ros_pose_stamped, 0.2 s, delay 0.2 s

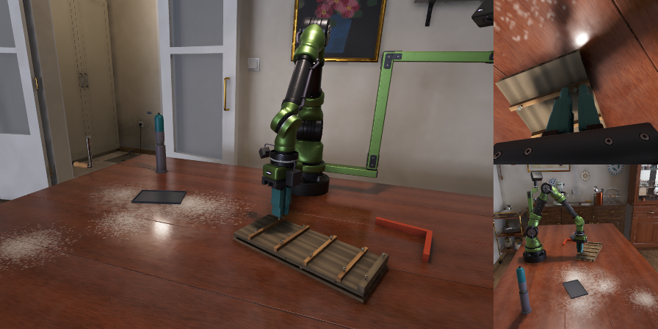R 338 -15 54, 0 0 -100, -85 53 0, 13. Camera 1030 119 371, -91 -30 -27, -32 95 3
pose: {position: {x: 0.3382, y: -0.0147, z: 0.0537}, orientation: {x: -0.486, y: 0.874, z: 0.001, w: 0.001}}
gripper: {position: 0.0129}

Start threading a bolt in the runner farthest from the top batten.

pose: {position: {x: 0.3376, y: -0.0168, z: 0.0522}, orientation: {x: -0.486, y: 0.874, z: 0.001, w: 0.002}}
gripper: {position: 0.0000}
